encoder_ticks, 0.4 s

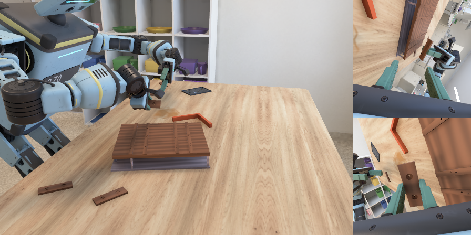R joints 109 44 -81 103 -68 52 -135, 514 -58 905, -1 76 -66, 7 -65 -75, 29. L joints 101 60 -77 102 -38 52 25, 506 156 921, 0 -92 -39, 16 -39 91, 54. Torso joints 351. Base. Camera 893 -1074 1286, -24 90 -38, 97 25 -1
3290,2547,1123,3223,1275,2640,507,29,3196,2733,1169,3208,1615,2635,2330,54,351,0,0,2048

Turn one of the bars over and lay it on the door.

3436,2452,981,3224,1101,2865,612,19,3273,2871,1117,3289,1439,2755,2441,54,352,0,0,2048
